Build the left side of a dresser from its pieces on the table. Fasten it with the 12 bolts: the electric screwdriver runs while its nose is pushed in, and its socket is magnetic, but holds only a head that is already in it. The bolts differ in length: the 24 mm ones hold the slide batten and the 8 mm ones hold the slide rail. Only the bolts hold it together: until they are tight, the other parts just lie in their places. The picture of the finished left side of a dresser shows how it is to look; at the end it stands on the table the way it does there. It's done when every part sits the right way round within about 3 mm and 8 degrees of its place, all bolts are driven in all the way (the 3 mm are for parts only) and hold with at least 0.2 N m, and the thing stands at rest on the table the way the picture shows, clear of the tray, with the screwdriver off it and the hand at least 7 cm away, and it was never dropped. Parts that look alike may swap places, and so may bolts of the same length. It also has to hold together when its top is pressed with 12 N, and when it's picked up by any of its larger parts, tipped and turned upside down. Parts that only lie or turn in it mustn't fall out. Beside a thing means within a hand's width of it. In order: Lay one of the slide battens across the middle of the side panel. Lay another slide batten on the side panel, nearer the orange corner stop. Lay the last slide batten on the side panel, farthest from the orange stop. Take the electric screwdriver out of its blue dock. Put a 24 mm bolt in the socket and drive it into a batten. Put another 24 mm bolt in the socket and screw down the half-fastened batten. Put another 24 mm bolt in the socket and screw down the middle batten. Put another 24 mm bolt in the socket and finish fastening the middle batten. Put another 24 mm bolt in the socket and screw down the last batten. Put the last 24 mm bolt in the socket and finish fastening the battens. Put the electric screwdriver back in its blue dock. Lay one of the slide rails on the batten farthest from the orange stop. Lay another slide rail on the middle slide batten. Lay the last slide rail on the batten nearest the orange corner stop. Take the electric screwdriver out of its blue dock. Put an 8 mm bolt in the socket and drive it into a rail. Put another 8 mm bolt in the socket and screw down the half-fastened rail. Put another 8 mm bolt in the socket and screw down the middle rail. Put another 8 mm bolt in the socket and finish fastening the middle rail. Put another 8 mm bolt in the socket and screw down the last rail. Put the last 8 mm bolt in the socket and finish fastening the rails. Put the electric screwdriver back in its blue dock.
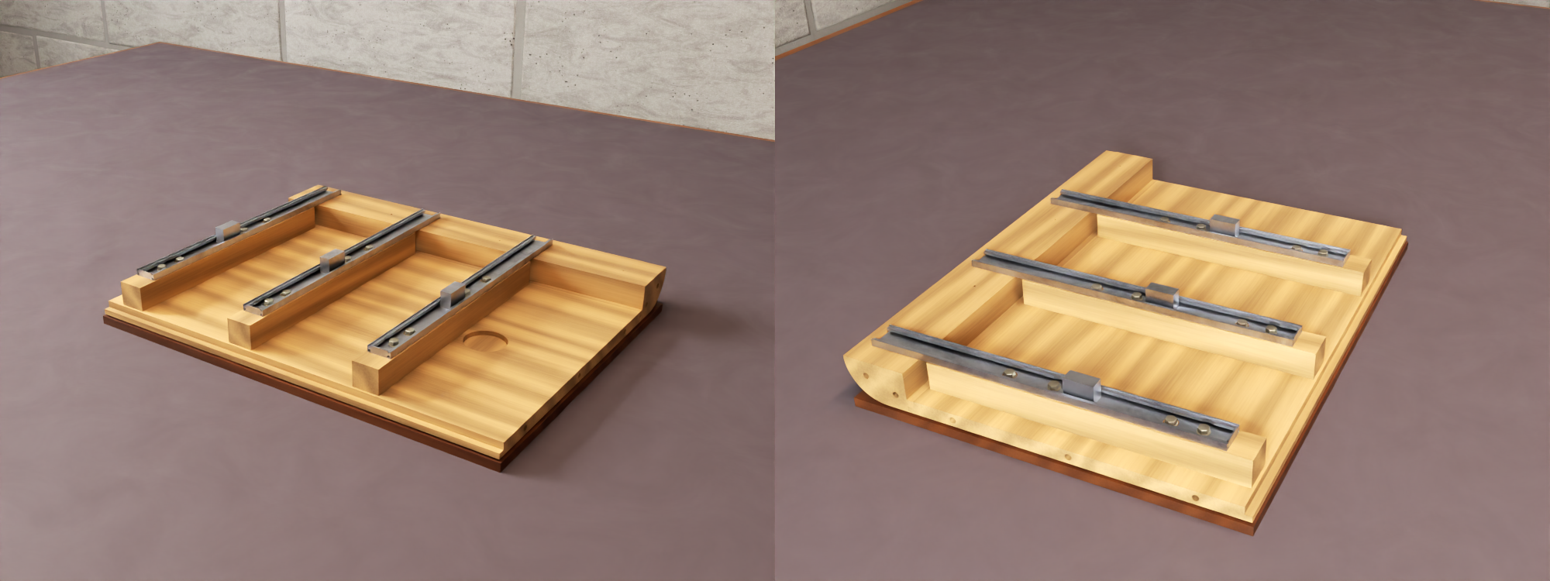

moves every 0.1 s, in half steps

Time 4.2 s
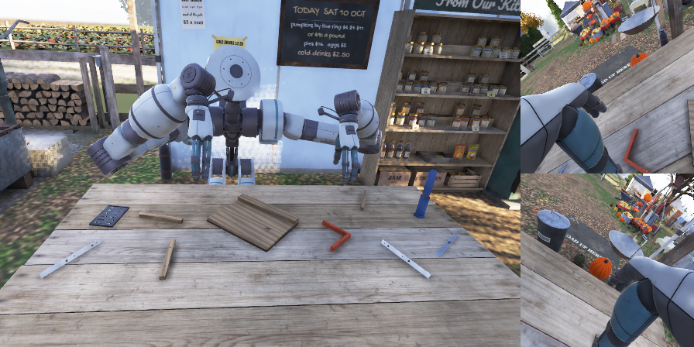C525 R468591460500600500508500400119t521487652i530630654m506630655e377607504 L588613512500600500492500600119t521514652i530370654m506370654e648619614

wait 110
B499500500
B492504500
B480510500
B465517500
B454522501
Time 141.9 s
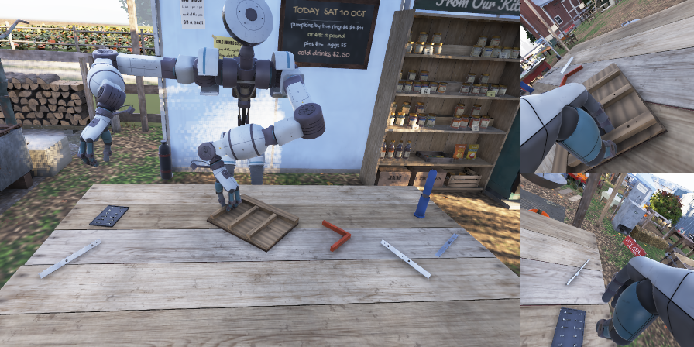C525 R355622526500600500457500410033t521531653i530584654m506584654e317546654 L478675539501600500417501556014t521461653i530428655m506426655e560581555

hold
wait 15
L500502500
L500504500
L500504500e494496498
L498504499
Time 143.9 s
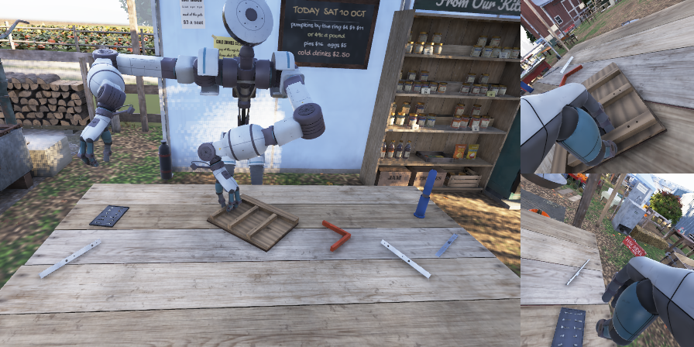C525 R355622526500600500457500410033t521531653i530584654m506584654e317546654 L478676539501600500417501556014t521461653i530428655m506426655e560581555

L498504499
L500504500
hold
hold
Lm500504498
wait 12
Lt501488497
hold
hold
hold
hold
hold
L500502500t501492498i500507498m500502499
Lt500498500i500502500m500501500
Lt500501500i500499500m500499500
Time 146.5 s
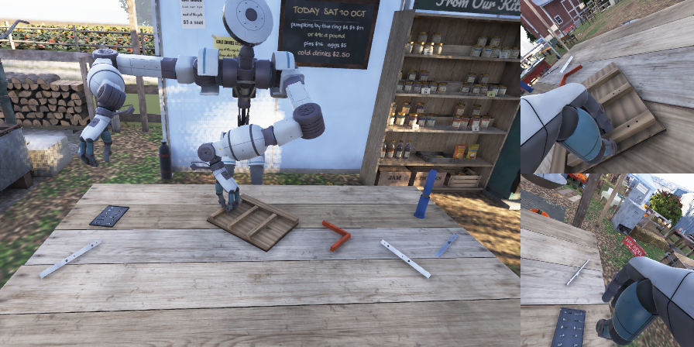C525 R355622526500600500457500410033t521531653i530584654m506584654e317546654 L478676539501600500417501556011t522459654i530429654m506427654e560581555

hold
Lt500501500i500499500m500499500
Li500499500m500498500
Lt500504500i500496500m500496500
Lt500508500i500489500m500492500
Lt500508500i500489500m500492500
hold
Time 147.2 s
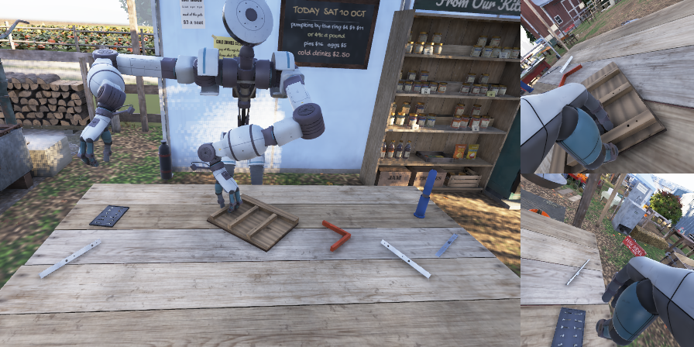C525 R355622526500600500457500410033t521531653i530584654m506584654e317546654 L478677539501600500417501556029t521467653i530418654m506418654e560581555

hold
hold
L500496500m499499500
L500482500
L502468505
L507458514t500499500
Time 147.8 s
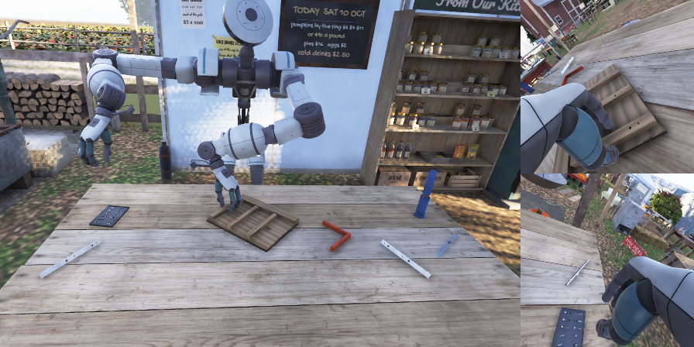C525 R355622526500600500457500410033t521531653i530584654m506584654e317546654 L478674539501600500417501556032t521469653i530416655m506416654e560579555

L510458523e514476497
L513460531
L510466534
L508476529
L504484517
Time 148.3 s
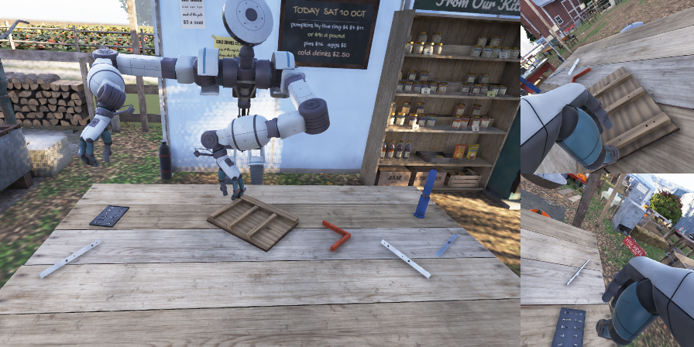C525 R355622526500600500457500410033t521531653i530584654m506584654e317546654 L480664546500600499417501556031t521468653i530416655m505416654e564575554

L501492507
L501498503
hold
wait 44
Lt500502500i500497501
Lt500511502i501486503m501493502
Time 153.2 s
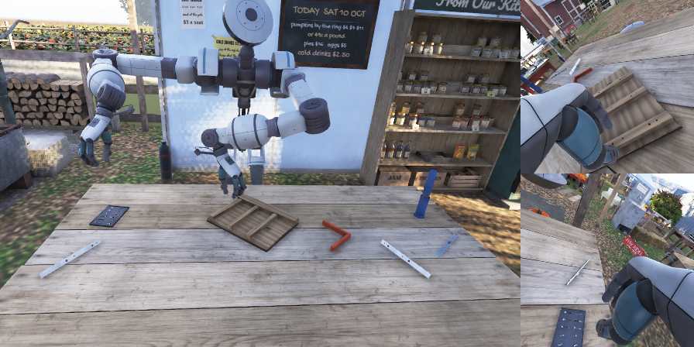C525 R355622526500600500457500410033t521531653i530584654m506584654e317546654 L481663547501600500417501556031t521468653i530416655m505416654e564575554

Lt500527502i502475503m501478503
Lt500535500i503463499m502469502
Lt500534497i503468496m503465499
Lt500523496m503473497
hold
